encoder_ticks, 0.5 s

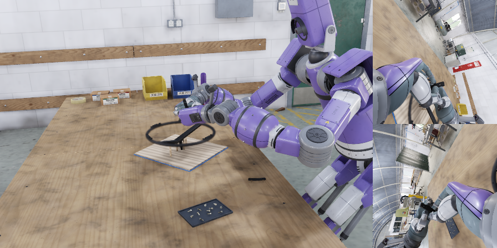R joints 67 26 -24 99 80 -48 80, 598 -5 262, -3 99 11, 90 8 -43, 1, tips 15 33 125, 17 55 126, 6 44 67, -10 41 60. L joints 89 42 -57 100 81 -27 95, 604 -8 277, 0 -100 0, -93 0 37, 3, tips 18 -32 107, 19 -56 108, 7 -44 67, -10 -41 59. Torso joints 363. Base. Camera 774 1269 646, -12 -94 -32, -99 14 -4
2811,2343,1772,3169,2959,1502,2964,1,15,33,125,17,55,126,6,44,67,-10,41,60,3059,2524,1402,3190,2975,1737,3126,3,18,-32,107,19,-56,108,7,-44,67,-10,-41,59,363,0,0,2048

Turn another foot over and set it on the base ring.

2811,2343,1772,3169,2959,1502,2964,0,17,41,123,17,49,124,6,44,67,-10,41,60,3058,2524,1402,3190,2975,1737,3126,14,18,-26,107,17,-67,108,7,-44,74,-10,-40,65,363,0,0,2048
